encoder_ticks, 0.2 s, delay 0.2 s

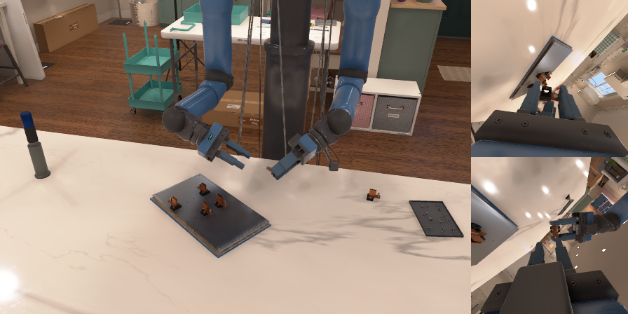R joints 7 -10 106 67 -92 133, 399 -48 136, 12 91 -40, -76 34 56, 26. L joints -6 -25 117 49 -53 -116, 400 48 111, 56 -66 -50, 70 6 71, 36. Torso joints 688. Camera 1369 166 747, -83 -20 -52, -24 97 0
2127,1937,3250,2807,1002,3559,26,1979,1760,3381,2607,1450,730,36,688

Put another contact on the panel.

2116,1938,3242,2811,1015,3557,26,1922,1770,3322,2724,1606,698,0,688
